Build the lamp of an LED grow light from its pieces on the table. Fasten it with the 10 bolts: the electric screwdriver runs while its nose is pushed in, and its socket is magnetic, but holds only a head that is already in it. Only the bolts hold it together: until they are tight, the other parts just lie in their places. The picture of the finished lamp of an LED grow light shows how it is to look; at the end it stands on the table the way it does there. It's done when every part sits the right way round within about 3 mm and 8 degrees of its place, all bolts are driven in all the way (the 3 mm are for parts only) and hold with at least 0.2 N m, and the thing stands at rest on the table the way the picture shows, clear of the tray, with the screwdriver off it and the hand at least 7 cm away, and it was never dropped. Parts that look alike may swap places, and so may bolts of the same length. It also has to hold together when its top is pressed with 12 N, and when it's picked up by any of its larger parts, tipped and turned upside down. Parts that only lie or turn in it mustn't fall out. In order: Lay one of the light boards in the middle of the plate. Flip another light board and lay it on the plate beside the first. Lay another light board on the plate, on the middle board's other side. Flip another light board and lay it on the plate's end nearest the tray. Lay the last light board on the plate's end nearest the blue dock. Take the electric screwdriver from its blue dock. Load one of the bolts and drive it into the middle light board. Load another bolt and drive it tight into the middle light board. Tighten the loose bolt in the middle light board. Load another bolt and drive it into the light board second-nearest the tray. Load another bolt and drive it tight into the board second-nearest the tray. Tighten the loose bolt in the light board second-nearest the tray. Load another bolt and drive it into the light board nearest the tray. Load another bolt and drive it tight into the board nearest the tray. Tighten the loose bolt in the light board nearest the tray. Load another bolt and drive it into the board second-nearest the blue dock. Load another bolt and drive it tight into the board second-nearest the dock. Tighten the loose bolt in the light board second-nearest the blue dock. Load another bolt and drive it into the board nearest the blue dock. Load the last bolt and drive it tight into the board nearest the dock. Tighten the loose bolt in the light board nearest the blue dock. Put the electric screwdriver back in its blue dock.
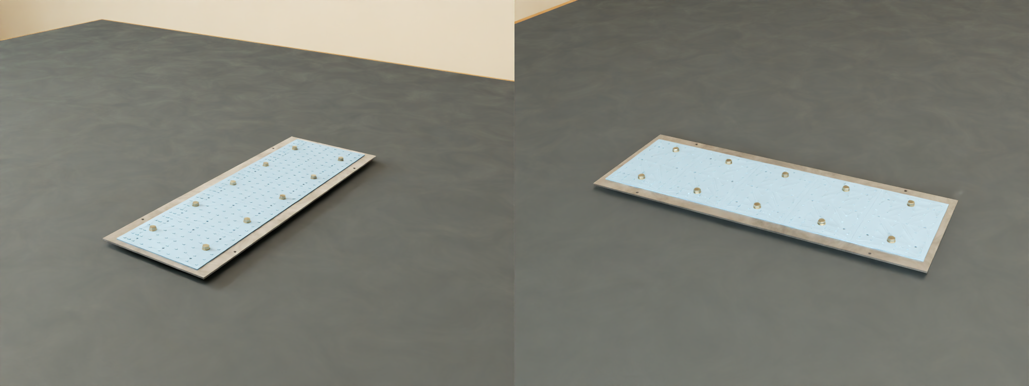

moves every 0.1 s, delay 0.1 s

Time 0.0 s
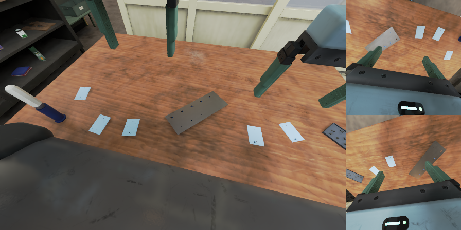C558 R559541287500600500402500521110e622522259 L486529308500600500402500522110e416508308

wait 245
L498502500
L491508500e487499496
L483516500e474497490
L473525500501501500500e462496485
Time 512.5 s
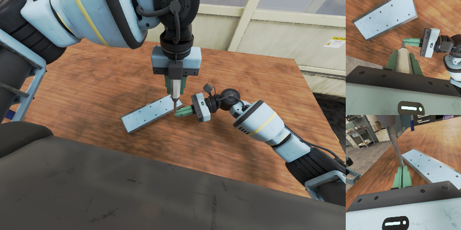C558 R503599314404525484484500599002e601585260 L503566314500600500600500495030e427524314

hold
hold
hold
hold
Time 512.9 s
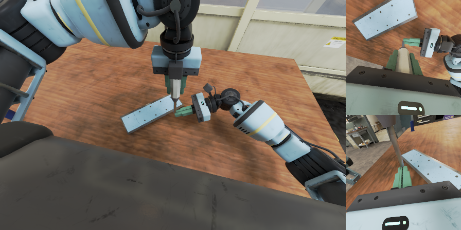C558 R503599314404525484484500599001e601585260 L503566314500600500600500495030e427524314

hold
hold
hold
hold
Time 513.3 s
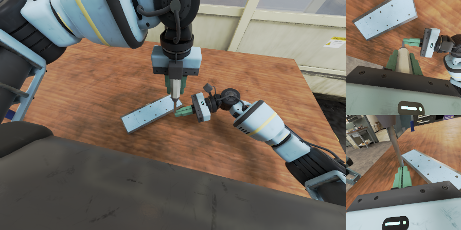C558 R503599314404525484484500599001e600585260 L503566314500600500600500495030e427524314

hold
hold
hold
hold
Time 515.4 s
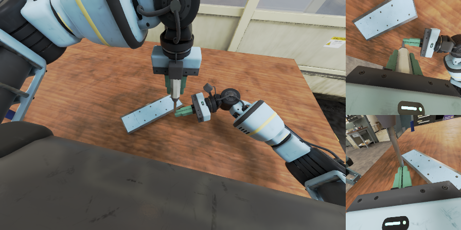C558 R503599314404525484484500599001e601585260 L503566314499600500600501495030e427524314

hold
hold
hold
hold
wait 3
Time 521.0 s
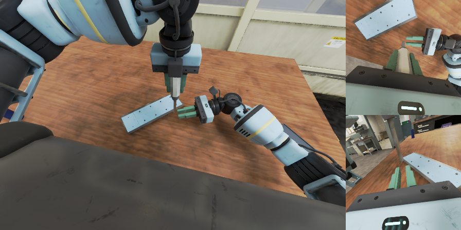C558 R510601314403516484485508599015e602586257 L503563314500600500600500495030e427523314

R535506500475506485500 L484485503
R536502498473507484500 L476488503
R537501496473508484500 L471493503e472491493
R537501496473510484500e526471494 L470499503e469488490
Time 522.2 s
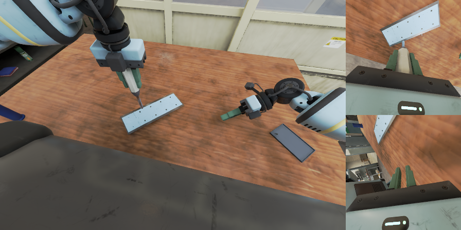C558 R557602310424564488561576522011e630554247 L467566319500600500600500495030e392526302

R536495493479521484500 L471512502
R536492494480522484500 L472512503
R535493494481523485500 L473514502
R535495495482524485500 L476516502
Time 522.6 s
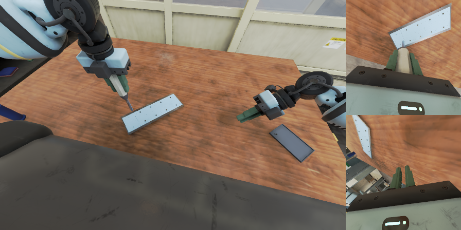C558 R570599308436576489576562482011e634548243 L456571320500600500600500495030e384529297

R535495494484525485500 L480516502
R534495493485526485500 L485517502
R533496494486527486500 L491515501
R534496495487528486500 L496513501
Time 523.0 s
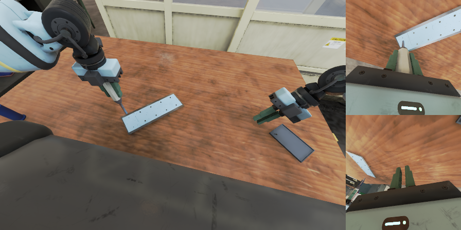C558 R587597305452588493570533436011e638540236 L447579321500600500600500495030e377534290

R535496495488529486500 L499510501
R534497495489530485500 L500508500
R533498494491530485500 L500505499
R532499495493531486500 L499503499
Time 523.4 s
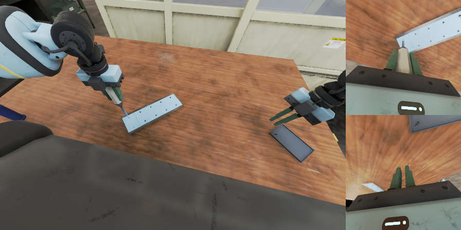C558 R600596303468595495543510410011e639537233 L447583321500600500600500495030e376535290

R533501495494532486500
R531504495495532487500
R529509496497532487500e502496493
R524513496498531487500
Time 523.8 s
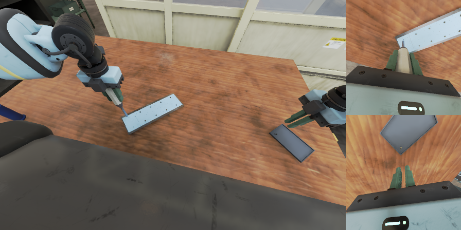C558 R614597301486599498497498400011e641535228 L447584321500600500600500495030e376535289

R516515497499525490500
R509517499500517493500
R504516500501508497500
R500512499
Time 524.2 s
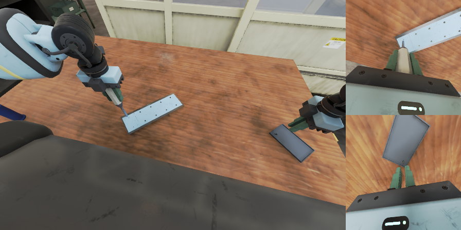C558 R621604301499600500465500406011e641536227 L447583320500600500600500495030e376535289

R500507499500500500500
hold
hold
hold
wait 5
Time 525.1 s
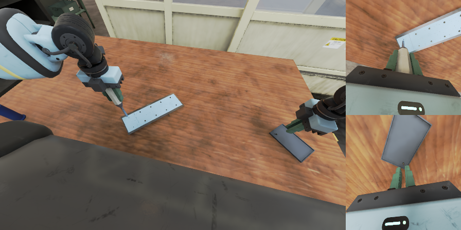C558 R621606300499600500465500406011e641537227 L447583321500600500600500495030e376535289

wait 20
R500502500
R500513500
R500524500
R500527501
R500524501
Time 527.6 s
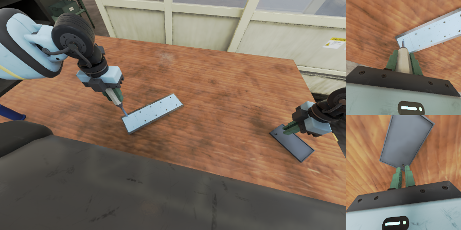C558 R621611300499600500465500407011e641538228 L447583321500600500600500495030e376535290

R500518500
R501512500
R501508500
R500505500
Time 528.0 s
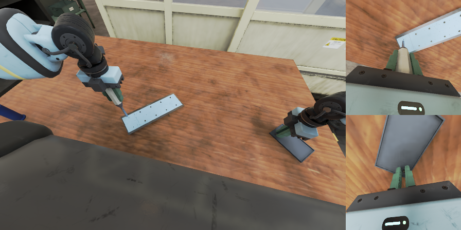C558 R621620301499600500465500407011e640541230 L447583321500600500600500495030e376535289

hold
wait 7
R500501500500500500500
R500501500500500500489
hold
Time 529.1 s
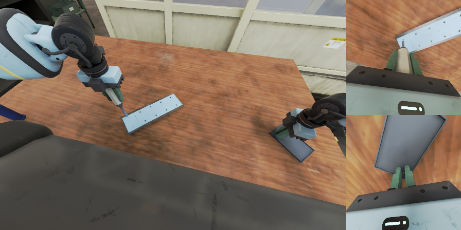C558 R621621301500600500464500407011e640542230 L447584321500600500600500495030e376535290

hold
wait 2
R502500499
R505499498
R509499497
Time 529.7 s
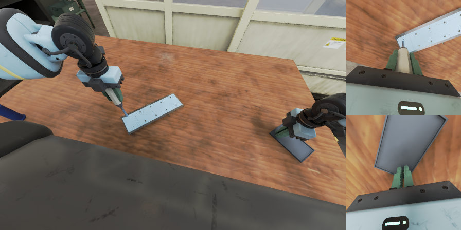C558 R621621301500600500465500406006e640542230 L447584320500600500600500495030e376535289

R510499497
R509500497
R506500499500500500514
R503500500500500500505
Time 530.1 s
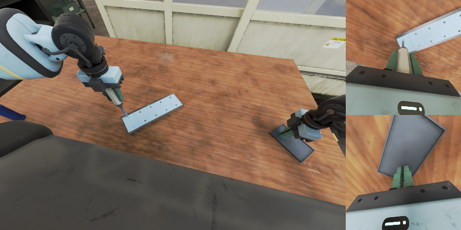C558 R625621299499600500465500406006e641541228 L447583321500600500600500495030e376535289

hold
hold
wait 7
R499500500
R494500502
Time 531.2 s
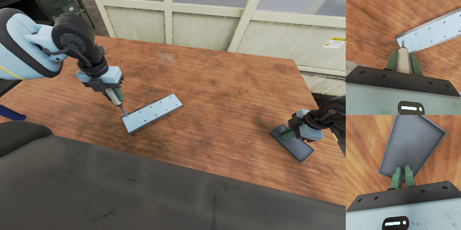C558 R626621299499600500465500406011e641541227 L447583321500600500600500495030e376535289

R490500503
R491501503
R494501502
R496501502
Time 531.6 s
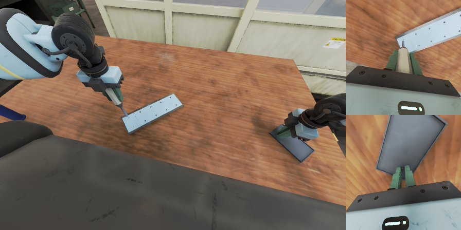C558 R622621300500600500465500406011e640542229 L447584320500600500600500495030e376535289

R498500501
hold
R499500500
hold
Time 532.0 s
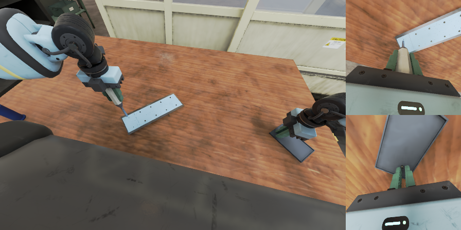C558 R621621301500600500465500407011e640542230 L447583321500600500600500495030e376535289

hold
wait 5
R500500500500500499489
hold
R500500500500500500500
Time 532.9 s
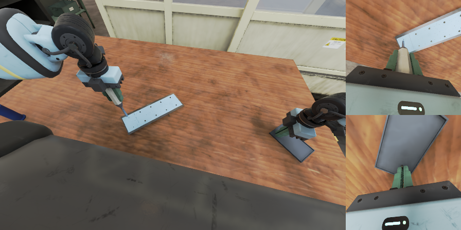C558 R621621301500600500465500406003e640542230 L447583321500600500600500495030e376535289

hold
hold
R500498500
R500495500
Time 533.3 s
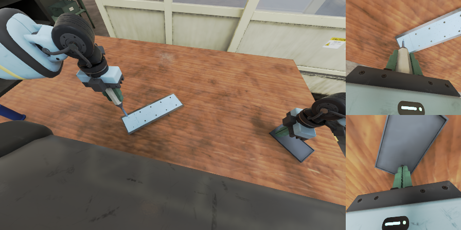C558 R621621301500600500465500407002e640542230 L447583321500600500600500495030e376535289

R500492500
R501492500e501494499
R501495500
hold
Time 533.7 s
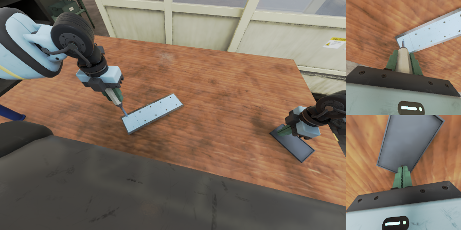C558 R621617301500600500465500406002e640540229 L447583320500600500600500495030e376535289

hold
R500500500
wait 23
L501502501
L501506503
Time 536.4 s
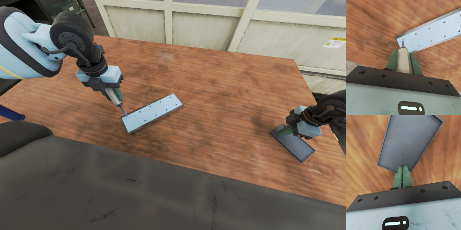C558 R621617301500600500465500406002e640539229 L447583320500600500600500495030e376535290

L500508503
hold
hold
L500499500
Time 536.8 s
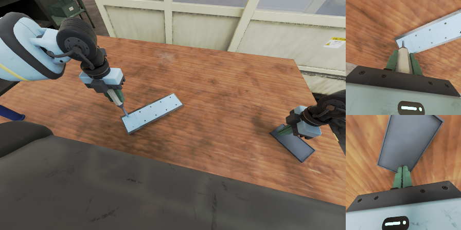C558 R621617301500600500465500406002e640539229 L447586321500600500600500495030e377536290

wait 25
L500500500
L500503500
L500505501
L500504501
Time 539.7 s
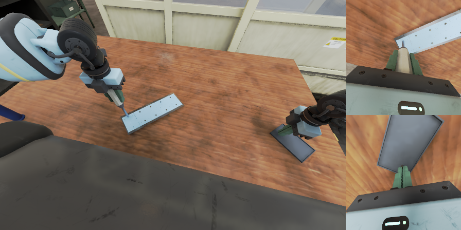C558 R621617301500600500465500406002e640539229 L447587321500600500600500495030e377537290

hold
hold
hold
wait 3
L500501500
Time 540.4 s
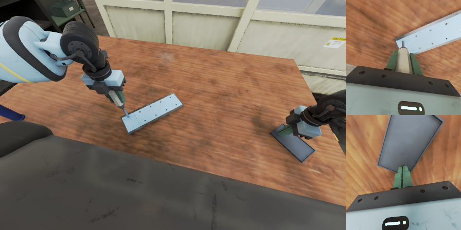C558 R621617301500600500465500406002e640539229 L447588322500600500600500495030e377537290

L500504500
L500505500
hold
hold
hold
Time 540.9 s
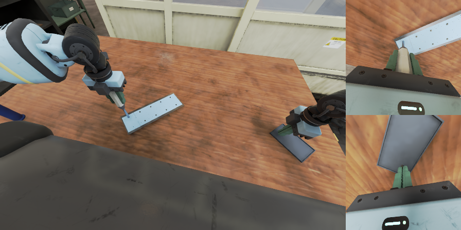C558 R621617301500600500465500406002e640539229 L447589322500600500600500495030e377537290

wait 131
R499495500500498501500 L500499500
R498488501500494502500 L500494500
R493482502500486505500 L501489500
R485479503500477509500 L502484499
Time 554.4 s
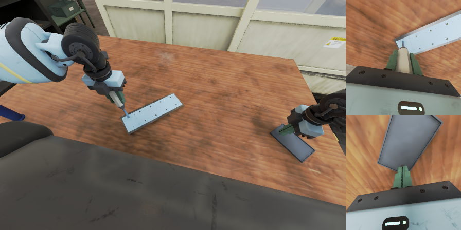C558 R621615301499600500468500405002e640539229 L447588322500600500600500495030e377537290

R478482504501470511500 L506480499
R472487505502467512500 L512477498
R469492506503466513500 L518477498
R467494506505466514500e496501511 L523479497
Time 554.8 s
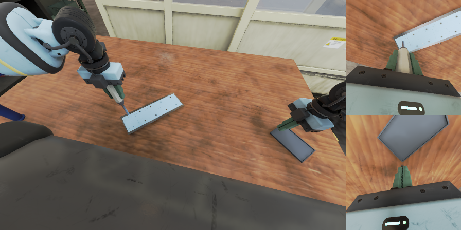C558 R612607303484599498510500400002e640538230 L450580321500600500600500495030e379535292

R466496506507467514500 L525481497
R465497507509468514500 L526482498
R464499507510469514500 L526484497
R465498507512470514500 L527485497
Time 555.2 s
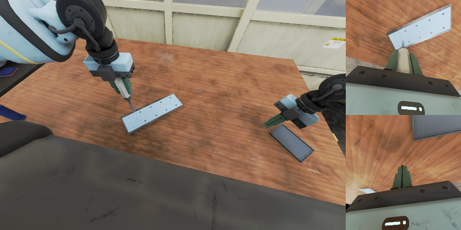C558 R597606305465594494555515418002e638540236 L460572320500600500600500495030e387531299

R465498506513470514500 L528486497
R465498506514470515500 L529486496e526488513
R465499506515472515500 L530488496
R464500507517473515500 L531490496
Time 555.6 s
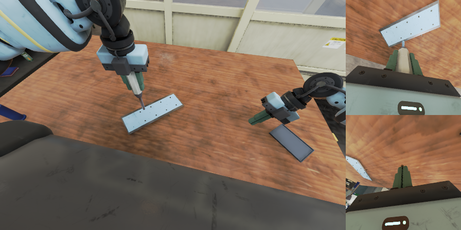C558 R581606308449585491579542455002e635546242 L472567319500600500600500495030e398529306

R463504506518473515500 L531493496
R463501507520474515500 L531490497
R463502506520476515500 L530492496
R463502507521477515500 L530495496
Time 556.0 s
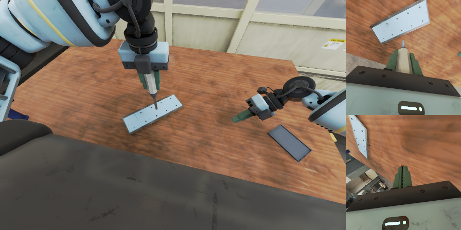C558 R565608311435575489575566502002e631553247 L486565318500600500600500495030e411527312

R463501507522478515500 L529499496e527494506
R463501507523479516500e488523512 L528502496
R464501506524480516500 L523505496
R463499507525482516500 L517507497
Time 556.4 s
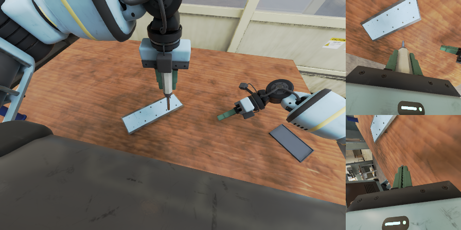C558 R549606313422562487550573547002e625561252 L499562316499600500600501495030e423523314

R462502506525483516500 L509511498
R461502506526484516500 L504510499
R461501505527485515500 L501508500
R461501504527487516500 L499506500
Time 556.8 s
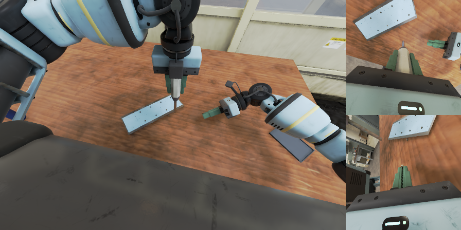C558 R533607316413547485516556581002e616571256 L504566315500600500600500495030e427525315

R460501503527488516500 L499504500
R459500501527490515500
R462499500524492513500
R469500499519494510500
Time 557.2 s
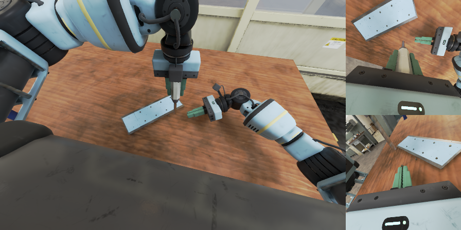C558 R513607317406529484488515598002e602584259 L503569315500600500600500495030e427526315

R477501498511497507500
R484501498504499503500
R491500498
R496499499
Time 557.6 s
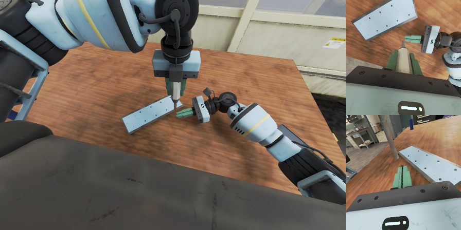C558 R505607317404523484484500599002e597587260 L504569315500600500600500495030e427526315

hold
hold
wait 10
R500496498
R499491495
